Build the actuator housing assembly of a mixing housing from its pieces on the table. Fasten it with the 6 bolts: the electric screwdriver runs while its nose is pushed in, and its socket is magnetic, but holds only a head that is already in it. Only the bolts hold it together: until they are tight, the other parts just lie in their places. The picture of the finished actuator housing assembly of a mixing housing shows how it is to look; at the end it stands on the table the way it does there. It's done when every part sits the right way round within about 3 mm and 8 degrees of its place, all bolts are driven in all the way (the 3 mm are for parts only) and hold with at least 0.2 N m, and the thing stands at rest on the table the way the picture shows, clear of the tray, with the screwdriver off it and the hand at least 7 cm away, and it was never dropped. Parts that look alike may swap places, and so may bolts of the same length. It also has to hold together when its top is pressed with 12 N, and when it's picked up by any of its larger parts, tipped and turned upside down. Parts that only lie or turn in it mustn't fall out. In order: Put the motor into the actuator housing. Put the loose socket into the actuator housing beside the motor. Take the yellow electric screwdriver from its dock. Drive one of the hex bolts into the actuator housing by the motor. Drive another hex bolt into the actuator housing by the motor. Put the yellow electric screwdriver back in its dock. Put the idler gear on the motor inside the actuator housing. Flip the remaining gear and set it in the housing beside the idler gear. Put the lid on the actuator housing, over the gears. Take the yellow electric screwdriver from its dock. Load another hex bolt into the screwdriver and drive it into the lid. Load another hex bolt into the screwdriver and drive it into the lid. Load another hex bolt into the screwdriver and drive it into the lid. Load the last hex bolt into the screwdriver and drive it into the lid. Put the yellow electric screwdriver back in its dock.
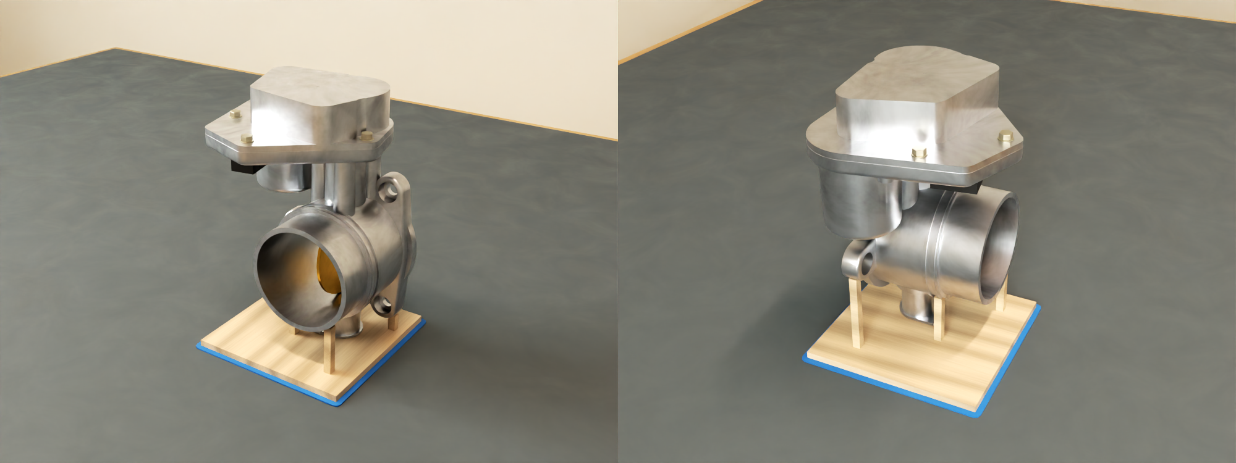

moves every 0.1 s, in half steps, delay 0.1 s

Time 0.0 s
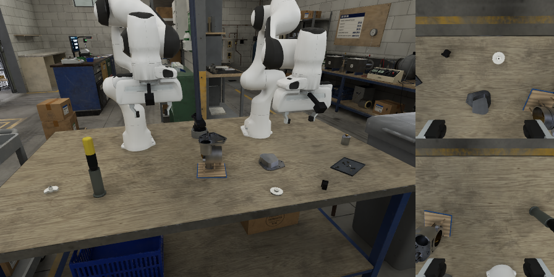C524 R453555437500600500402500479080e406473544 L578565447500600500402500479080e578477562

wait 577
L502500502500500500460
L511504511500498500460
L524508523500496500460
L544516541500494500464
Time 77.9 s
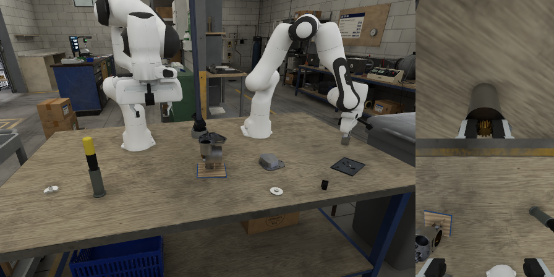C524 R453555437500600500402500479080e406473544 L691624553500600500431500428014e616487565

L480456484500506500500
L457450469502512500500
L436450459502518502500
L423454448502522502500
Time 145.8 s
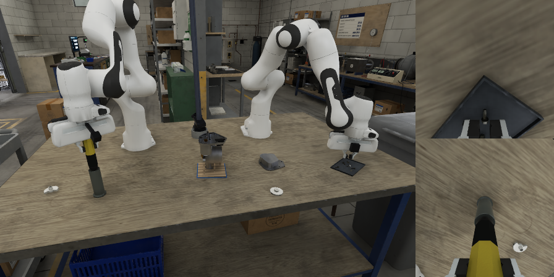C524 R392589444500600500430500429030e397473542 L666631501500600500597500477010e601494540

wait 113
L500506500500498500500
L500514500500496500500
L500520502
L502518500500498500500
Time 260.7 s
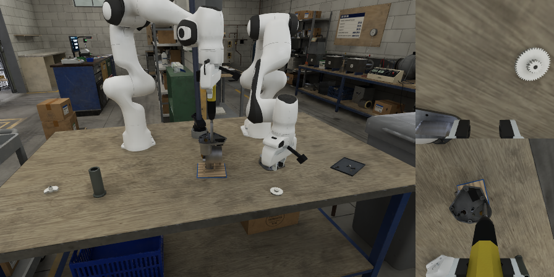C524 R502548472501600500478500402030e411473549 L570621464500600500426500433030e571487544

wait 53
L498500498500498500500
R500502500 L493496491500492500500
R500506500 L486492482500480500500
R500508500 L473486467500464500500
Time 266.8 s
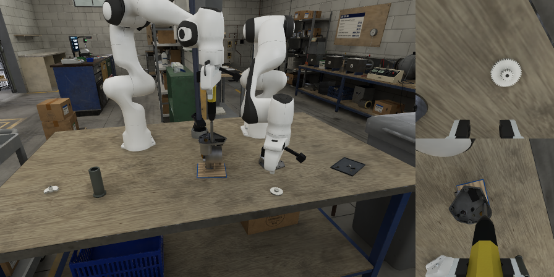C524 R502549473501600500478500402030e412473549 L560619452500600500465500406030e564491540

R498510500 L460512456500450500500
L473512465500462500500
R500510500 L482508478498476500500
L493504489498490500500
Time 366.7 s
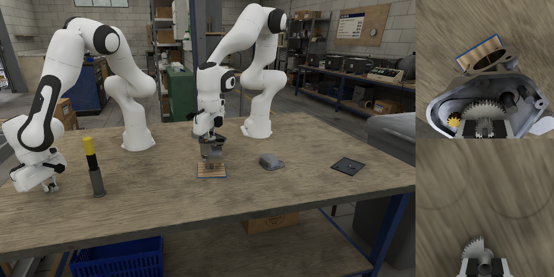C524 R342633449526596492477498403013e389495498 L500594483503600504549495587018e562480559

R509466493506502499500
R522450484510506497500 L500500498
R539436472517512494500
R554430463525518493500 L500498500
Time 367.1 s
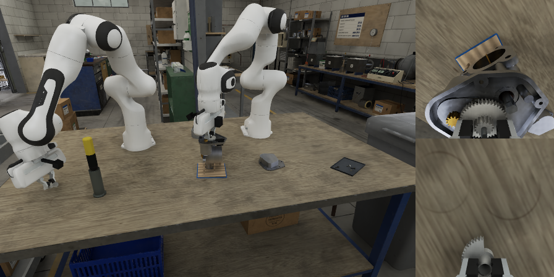C524 R346625446527596496474504404013e393490503 L501594482503600504549495587024e562480559

R562428460531520491500 L500490500
R569430459533520491500 L498476500500498500500
R571428457533520491500e528496505 L498458500498494502500
R573428457535522494500 L496440500497486508539
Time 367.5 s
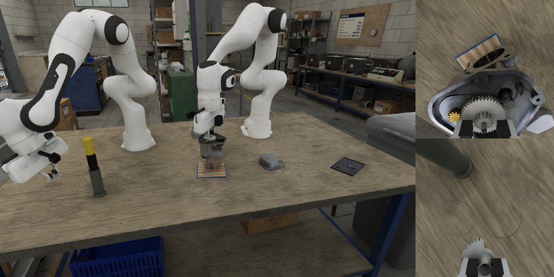C524 R357611439533594510462523411013e397487506 L501591483503600504549495587024e563479560

R575428459537522494500 L496422496496474516500
R578430466539522494500 L495410491498460522500
R580432468541522496500 L493404487499450528500
R582434470544522499500 L491408485501446530500
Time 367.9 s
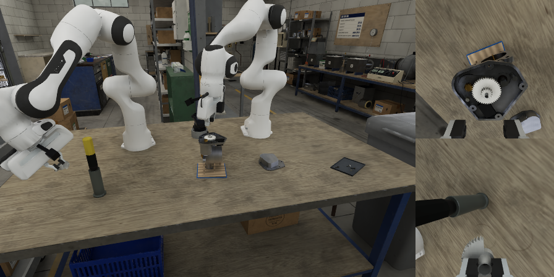C524 R375594430540586531447549431013e403488505 L499573481489599501527502596053e566475574

R585434471546522499500 L490414481503444532500
R591436475546522499500 L488422479507444531500
R592436481548522501500 L487430474511444531500
R596440486552520501500 L487438472515444532500
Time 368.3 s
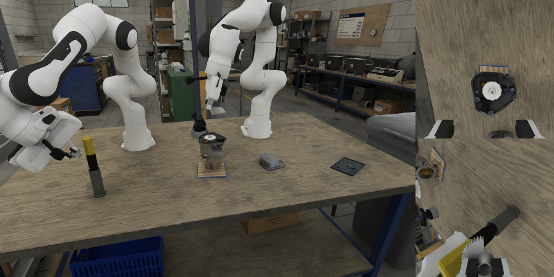C524 R393580424547573550437567461013e406493499 L497555477468595495484500599063e567473581

R599446492554518504500 L489448471519446530500
R599452496558518506500e518546460 L489456469521446528500
R598452502560518506500 L487466469523448529500
R600454508561514508500 L487474469525448529500
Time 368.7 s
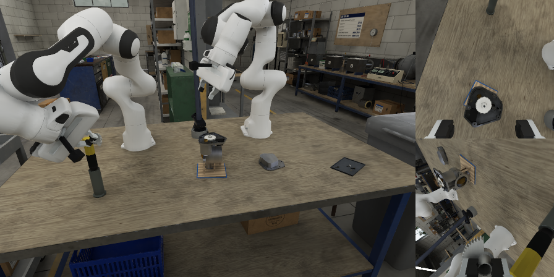C524 R413568423552553568430571499013e409501491 L495545471451587491447479582063e568473580

R601460513561512510500 L487482470529448527500
R605468519561510512500 L487488470532450525500
R604472525563508513500 L489494471532452523500
R603476531563504513500 L491500473534452522500
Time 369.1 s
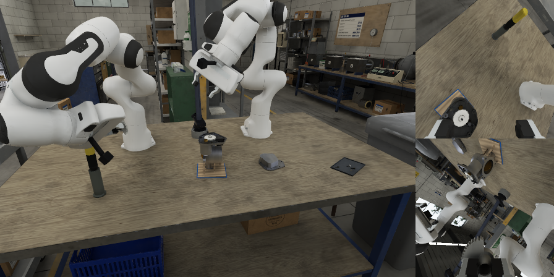C524 R432561426554529579425558530013e412506488 L492541465440579488429455554063e568474577

R601486539563500515500e535520494 L491508475538452522500
R600494545561498514500 L490512477538454520500
R597498550559496514500 L490518483537458516500
R593502556557494514500 L485520486529466513500
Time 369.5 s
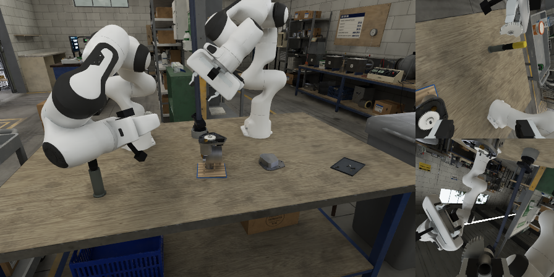C524 R456557435552494585419526552013e420510487 L490543459433572486426433506063e567475571

R589506557553490514500 L481526490519476508500
R577506556545490513500 L479528494512488505500
R561504553533494509500e532492517 L478524496504496502500
R546498545522496504500 L486516497
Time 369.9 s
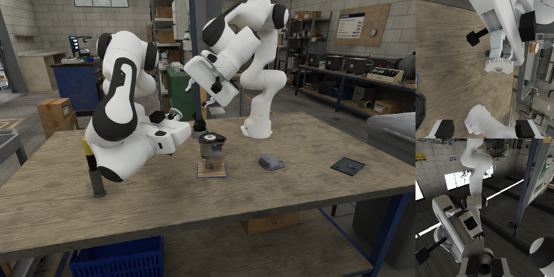C524 R473558447548469582413498550013e427509490 L486548457431571485431429485063e566477566

R527494529510498501500 L494506499
R512494515
hold
R502500502 L500500500
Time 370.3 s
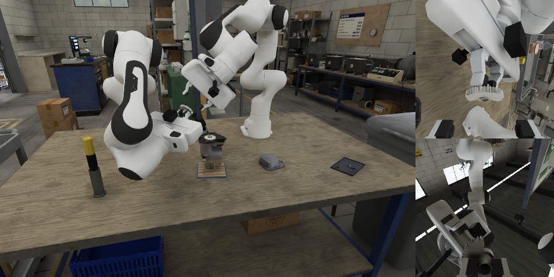C524 R478557453547464580413494549013e429507492 L484549457431571485431429485063e566477566

hold
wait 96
L496504500
L492510497
L486516497
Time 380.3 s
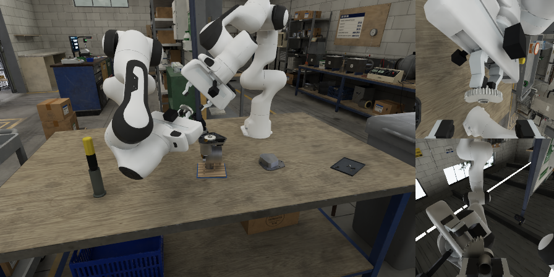C524 R478557453548464580413494549013e429507492 L484550457431571485431429485063e565477565

L482518496
L480518496
L482518496
L486514497
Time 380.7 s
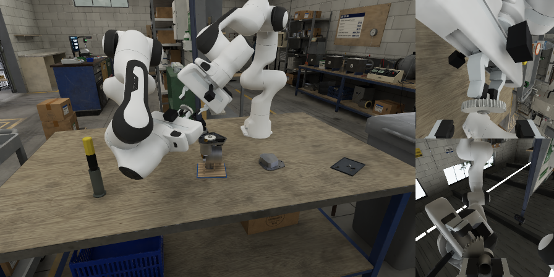C524 R478557453548464580413494549013e429507492 L480554456431571485431429485063e564479561

L490510499
L496506500
hold
hold
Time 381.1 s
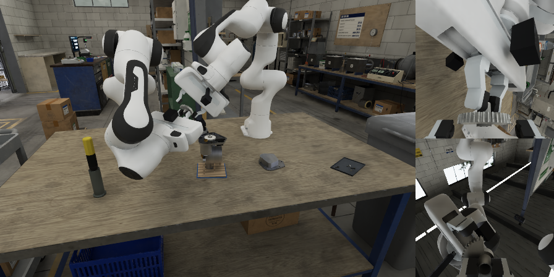C524 R478557453548464580413494549013e429507492 L479556456431571485431429485063e564479560

L500500500500500498494
hold
L500500500500500500494
L500500498500498502494
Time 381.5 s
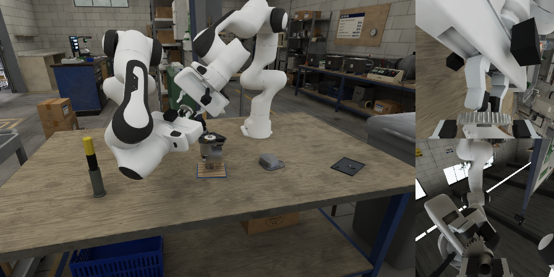C524 R478557453548464580413494549013e429507492 L479556456431571485430430485055e564479560

L500500500500500500494
L500500500500500500494
hold
hold
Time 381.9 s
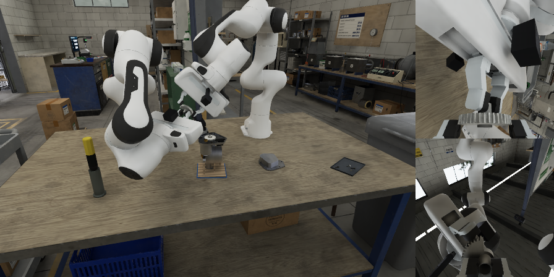C524 R478557453548464580413494549013e429507492 L479556456431571485431429485049e564479560

L500500500500500500494
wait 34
R500500500500500500515 L500498500500500500490
hold
hold
L500500500
hold
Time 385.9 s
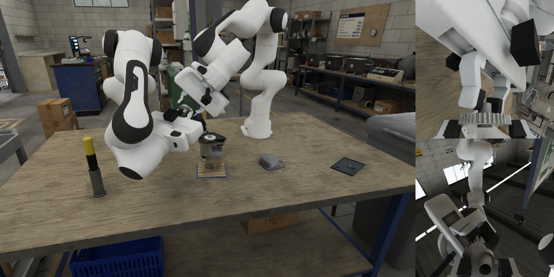C524 R478557453548464580413494549028e429507492 L479556456431571485431429485049e564479560

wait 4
R496502496 L502498500
R493504489 L506494501
R486508478 L514488505502500500500
R479512470498500500518 L523486510506498499500
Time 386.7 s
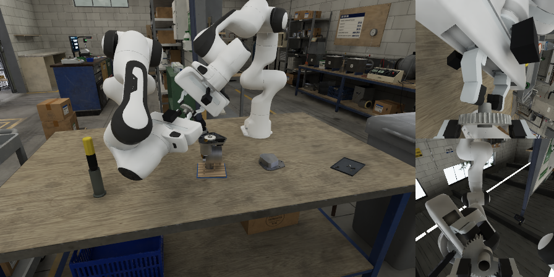C524 R477558451548464580413494549028e428508491 L479555456431571485431429485049e564479561

R463512470486502501500 L526498523517494496500
R450506477472504501500 L526518537531490491500
R435498485454506499500 L525538551546486487500
R426494498442504500500 L526548557554482483500
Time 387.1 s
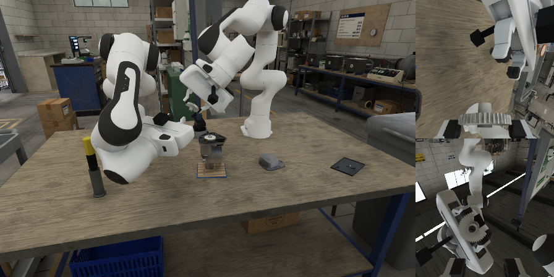C524 R469560446549476584414501551046e425508490 L485556462435576493429436469049e566477565

R417490503434502499500 L524554561556478482500
R415492503432498501500 L524556563556478480500
R413496501432494501500 L526556563557478476500
R416498497431490503500e477438564 L526558561557478474500
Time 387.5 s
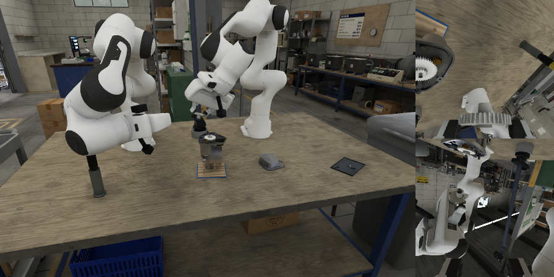C524 R451558446551516585415525546046e419494501 L490568475446582516431466436049e566477565

R416502497433486503500 L524558561553478473500
R416502499433482505500 L522556557549480473500
R414506499433480507500 L517552546539484476500
R416510497433478507500 L513548531526490483500
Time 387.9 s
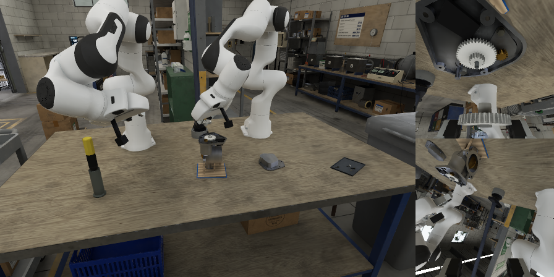C524 R435559445544550574412540525046e414485512 L495578486456582536439502421049e566479561

R416516497437474510500 L506536517515496491500
R414518499436472513500 L503524506
R416518499438472516500 L502514502
R414518499440470518500
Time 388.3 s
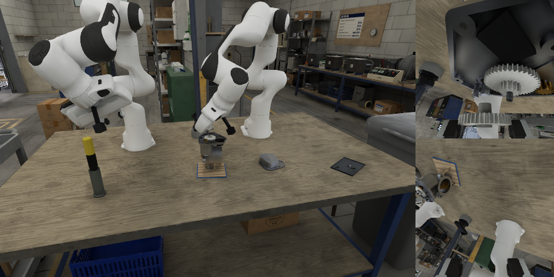C524 R415562445527585546408537486046e399474535 L497587490461580545443518420049e565481557

R416522499442468520500
R420526498444468520500
R434534497454472519500
R450540497466478517500 L500500500500498500500
